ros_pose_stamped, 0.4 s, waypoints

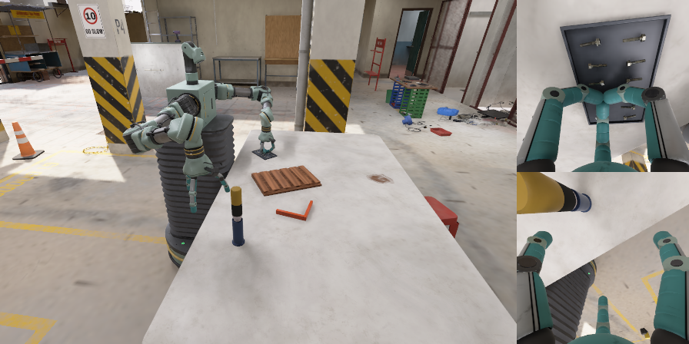R 289 -689 207, 7 3 -100, -90 -44 -7, 142, tips 0 -82 146, 71 41 147, -70 41 146. L 403 152 3, -2 4 -100, -39 -92 -3, 2, tips 0 9 131, 7 -4 131, -7 -4 131. Base. Camera 585 -1430 702, -13 88 -47, 99 14 0
right_pose: {position: {x: 0.2886, y: -0.6889, z: 0.2065}, orientation: {x: -0.848, y: 0.529, z: -0.023, w: 0.029}}
right_gripper: {position: 0.1421}
right_thumb: {thumb_x: 0.0000, thumb_y: -0.0818, thumb_z: 0.1461}
right_index: {index_x: 0.0708, index_y: 0.0411, index_z: 0.1465}
right_middle: {middle_x: -0.0705, middle_y: 0.0411, middle_z: 0.1464}
left_pose: {position: {x: 0.4028, y: 0.1520, z: 0.0034}, orientation: {x: -0.980, y: 0.200, z: 0.016, w: 0.017}}
left_gripper: {position: 0.0016}
left_thumb: {thumb_x: 0.0000, thumb_y: 0.0093, thumb_z: 0.1312}
left_index: {index_x: 0.0074, index_y: -0.0042, index_z: 0.1307}
left_middle: {middle_x: -0.0074, middle_y: -0.0045, middle_z: 0.1306}
base: {forward: 0.0000, left: 0.0000, turn_left: 0.000}

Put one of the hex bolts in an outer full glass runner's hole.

right_pose: {position: {x: 0.2884, y: -0.6889, z: 0.2066}, orientation: {x: -0.848, y: 0.529, z: -0.023, w: 0.030}}
right_thumb: {thumb_x: 0.0000, thumb_y: -0.0827, thumb_z: 0.1467}
right_index: {index_x: 0.0711, index_y: 0.0413, index_z: 0.1464}
right_middle: {middle_x: -0.0708, middle_y: 0.0414, middle_z: 0.1462}
left_pose: {position: {x: 0.4031, y: 0.1522, z: 0.0133}, orientation: {x: -0.979, y: 0.200, z: 0.016, w: 0.016}}
left_gripper: {position: 0.0000}
left_thumb: {thumb_x: 0.0000, thumb_y: 0.0069, thumb_z: 0.1301}
left_index: {index_x: 0.0035, index_y: -0.0022, index_z: 0.1286}
left_middle: {middle_x: -0.0042, middle_y: -0.0024, middle_z: 0.1285}
base: {forward: 0.0000, left: -0.0001, turn_left: 0.000}
